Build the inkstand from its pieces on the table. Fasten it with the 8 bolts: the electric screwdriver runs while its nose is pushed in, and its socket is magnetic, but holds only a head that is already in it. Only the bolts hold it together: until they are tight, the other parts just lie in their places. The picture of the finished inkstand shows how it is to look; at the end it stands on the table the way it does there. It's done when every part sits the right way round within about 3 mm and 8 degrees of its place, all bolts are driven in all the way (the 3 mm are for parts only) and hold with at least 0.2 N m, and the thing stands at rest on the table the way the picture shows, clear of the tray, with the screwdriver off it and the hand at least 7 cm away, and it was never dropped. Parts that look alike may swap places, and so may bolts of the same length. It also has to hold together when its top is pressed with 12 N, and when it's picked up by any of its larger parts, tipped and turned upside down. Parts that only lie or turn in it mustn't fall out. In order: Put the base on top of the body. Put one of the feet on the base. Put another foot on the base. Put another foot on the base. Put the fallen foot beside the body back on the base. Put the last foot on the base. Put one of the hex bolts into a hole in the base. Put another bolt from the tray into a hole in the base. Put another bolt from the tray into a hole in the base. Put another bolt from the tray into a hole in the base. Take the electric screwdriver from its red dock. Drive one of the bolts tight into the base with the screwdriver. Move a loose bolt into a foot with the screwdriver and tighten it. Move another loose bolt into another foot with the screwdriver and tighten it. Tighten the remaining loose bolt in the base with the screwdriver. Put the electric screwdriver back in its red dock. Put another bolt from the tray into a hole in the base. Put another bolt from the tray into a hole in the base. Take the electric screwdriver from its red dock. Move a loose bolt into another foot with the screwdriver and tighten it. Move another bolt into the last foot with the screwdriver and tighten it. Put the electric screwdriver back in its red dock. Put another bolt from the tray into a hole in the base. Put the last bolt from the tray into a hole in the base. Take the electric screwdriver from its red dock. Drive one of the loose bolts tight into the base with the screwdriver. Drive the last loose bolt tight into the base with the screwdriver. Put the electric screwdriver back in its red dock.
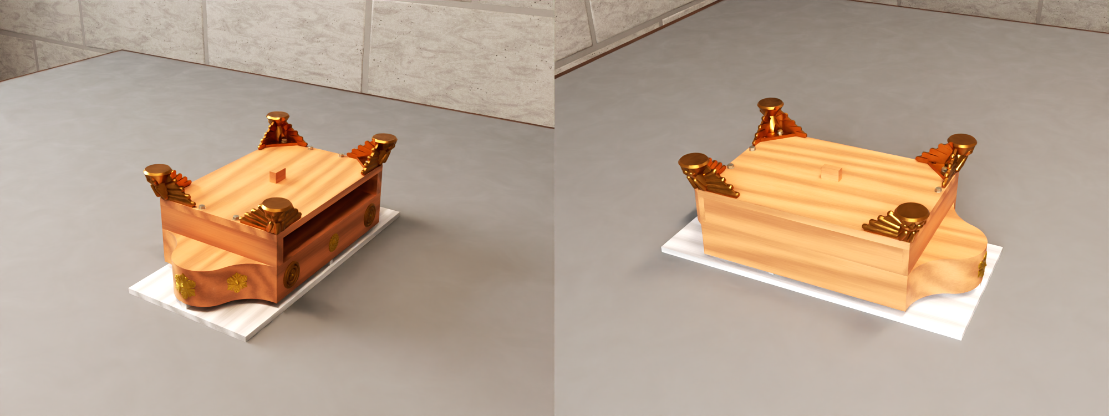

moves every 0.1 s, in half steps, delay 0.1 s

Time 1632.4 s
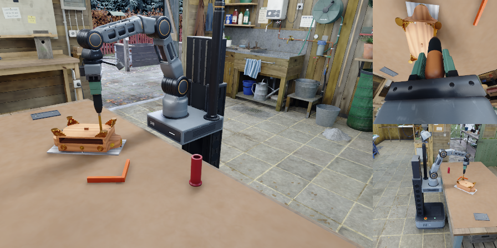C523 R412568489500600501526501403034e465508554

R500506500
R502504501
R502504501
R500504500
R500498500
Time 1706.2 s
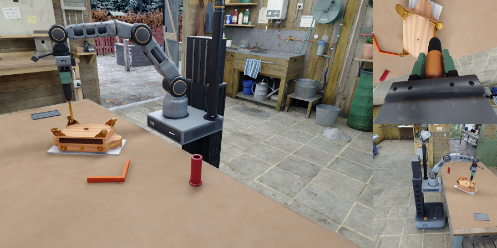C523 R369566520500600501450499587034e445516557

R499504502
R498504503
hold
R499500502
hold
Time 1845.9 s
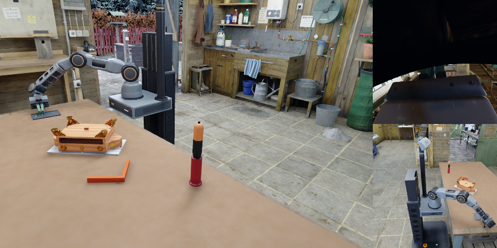C523 R288632596546550426585499552006e334560645

R505484496502498501500
R512476491503496502500
R526472483508490502500
R543470472511484504500
R560470459516476508500
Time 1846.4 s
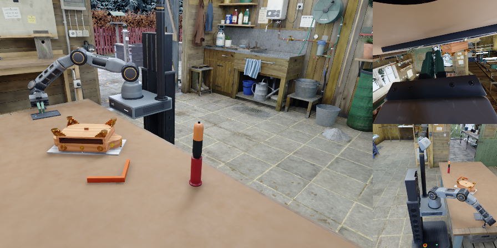C523 R291627594548553431583499556006e337552642

R575472449520470510500
R584474441522466513500
R590474440521466515500
R590476440520466517500
R589478441520466517500
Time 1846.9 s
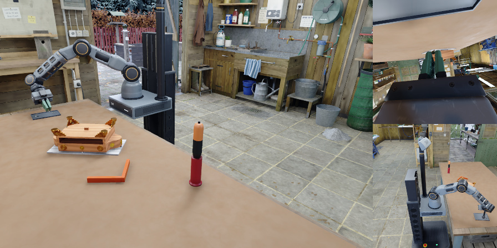C523 R310621581556568453567496574006e346540632

R587478440521466520500
R587476440517466522500
R588476439514466523500
R588478439514466523500
R585478439513466524500
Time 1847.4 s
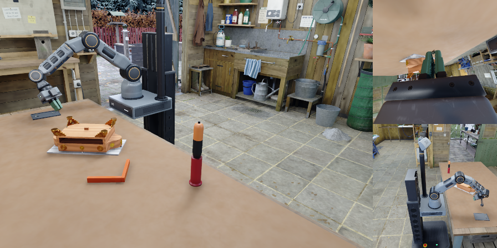C523 R335614565551585485540492591006e366527618

R584478438510468527500
R584482438507468527500
R587484438505468526500
R587486438505468526500
R585486437502468527500
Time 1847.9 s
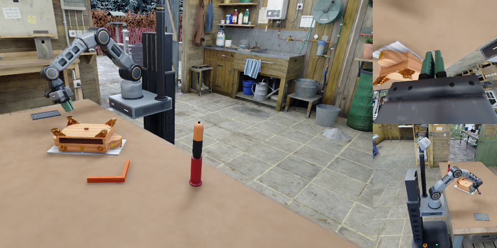C523 R357610549530595505513491599006e382523611

R585486437500466528500
R583486436497466528500
R585486432495468527500
R586488430493468526500
R586488430491468527500
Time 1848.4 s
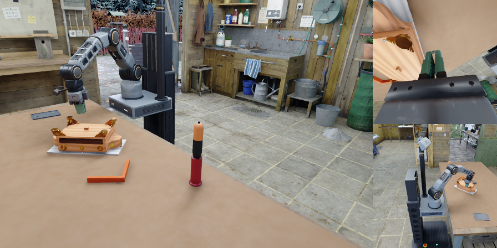C523 R379606532503600508486492599006e397525603

R583490431489468526500
R584490429487468525500
R585490428486466524500
R584492429484468523500
R581496435483470520500
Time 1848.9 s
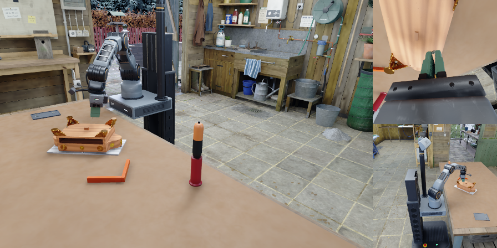C523 R401603513479598495459496591006e411531597

R570502446485474517500
R556510457488480512500
R536520471493486508500
R519528484495492504500
R509530493
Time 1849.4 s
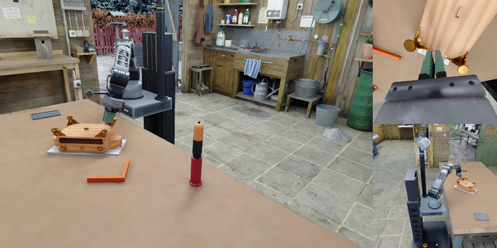C523 R416606502470593480443499582006e419538593

R503526499
R500522500
R497514501
R497508501
hold
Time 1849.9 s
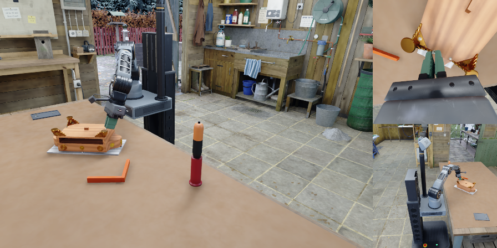C523 R417611501470593479442499582006e419539592

hold
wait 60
R502502501
R505504503
R505508503
R505508503
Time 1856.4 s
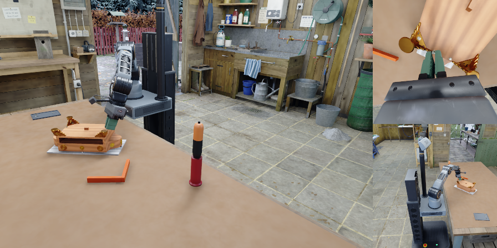C523 R417613502470593479442499582006e420539592

R503508502
R502506501
R499506502
R499506502
R500506500
